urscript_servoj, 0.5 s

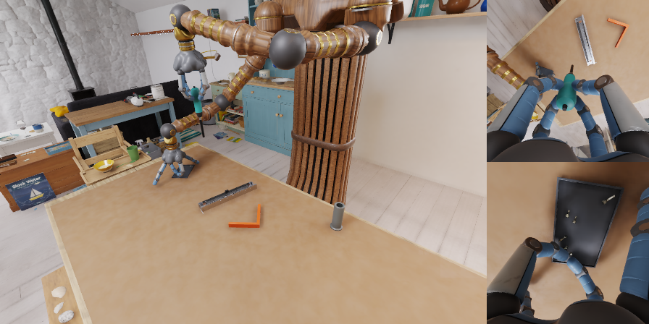R joints 70 42 -82 81 38 -88 -83, 637 -502 11, 0 -5 -100, -2 100 -5, 4, tips 0 -12 163, 146 0 157, 0 12 163, -146 0 158. L joints 0 89 -74 84 92 -101 5, 605 -214 506, -7 -9 -99, -19 98 -7, 29, tips 0 24 177, 25 0 179, 1 -25 179, -24 -1 175. Torso joints 454. Base. Camera 1161 658 737, -59 -65 -49, -71 70 -7
servoj([1.2271, 0.7335, -1.4387, 1.4055, 0.6703, -1.5411, -1.4516]) # right
rq_move(250) # right
set_thumb([0.000, -0.012, 0.163]) # right
set_index([0.146, 0.000, 0.157]) # right
set_middle([0.000, 0.012, 0.163]) # right
set_ring([-0.146, 0.000, 0.158]) # right
servoj([0.0068, 1.5583, -1.2866, 1.4614, 1.6069, -1.7691, 0.0841]) # left
rq_move(217) # left
set_thumb([0.000, 0.024, 0.177]) # left
set_index([0.025, 0.000, 0.179]) # left
set_middle([0.001, -0.025, 0.179]) # left
set_ring([-0.024, -0.001, 0.175]) # left
set_torso([0.454])
set_base([0.000, 0.000, 0.0000])

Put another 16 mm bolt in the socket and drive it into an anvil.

servoj([1.2208, 0.7287, -1.4388, 1.3856, 0.6652, -1.5215, -1.4567]) # right
set_index([0.146, 0.000, 0.158]) # right
servoj([0.0065, 1.5593, -1.2858, 1.4606, 1.6075, -1.7698, 0.0844]) # left
rq_move(237) # left
set_thumb([0.004, -0.007, 0.156]) # left
set_index([-0.020, 0.001, 0.145]) # left
set_middle([0.000, 0.018, 0.148]) # left
set_ring([0.013, 0.001, 0.150]) # left
set_base([0.000, 0.000, 0.0002])
